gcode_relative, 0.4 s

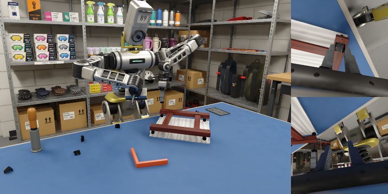R 360 -142 157, -61 43 -67, -55 -83 -3, 37. L 302 73 131, -2 -2 -100, -72 69 0, 23. Base. Camera 1376 -726 507, -82 51 -26, 53 85 1

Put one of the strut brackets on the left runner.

T1 G91 G1 X-10.7 Y-26.9 Z-27.6 A-12.3 B-19.3 C29.3 S37.0
T2 G91 G1 X-4.4 Y4.6 Z-21.7 A1.0 B-1.1 C-2.4 S20.4
